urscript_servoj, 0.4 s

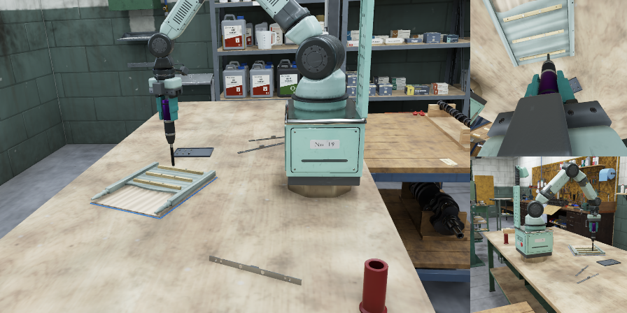R joints 19 37 17 106 -16 40 -63, 474 -82 963, 0 0 -100, 94 -35 0, 34. Camera 81 1213 1284, 13 -93 -33, -99 -12 -5
servoj([0.3316, 0.6417, 0.2952, 1.8418, -0.2779, 0.6926, -1.0927])
rq_move(162)

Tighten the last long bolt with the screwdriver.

servoj([0.3276, 0.6556, 0.2912, 1.8392, -0.2814, 0.6877, -1.0897])
rq_move(189)
